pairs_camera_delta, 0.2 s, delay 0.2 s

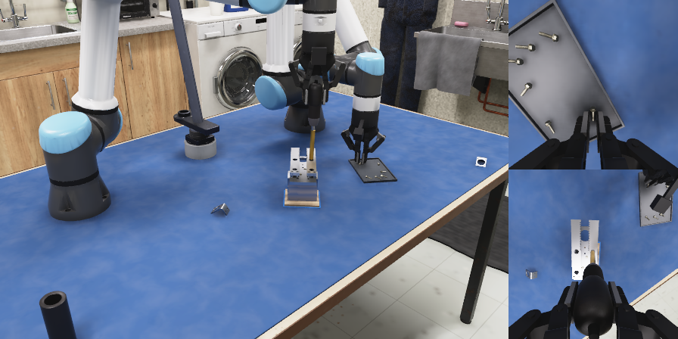R 147 -181 1105, 1 90 43, 100 2 -5, 35. L 318 -41 1366, 1 90 44, -92 -16 36, 8. Camera 592, -1 -90 -44

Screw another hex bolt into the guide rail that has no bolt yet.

R: position x=+0 y=+2 z=+1 grip=-10 | L: position x=+0 y=+1 z=+0 rotation rx=-0.1 ry=+0.0 rz=+0.0 grip=+1
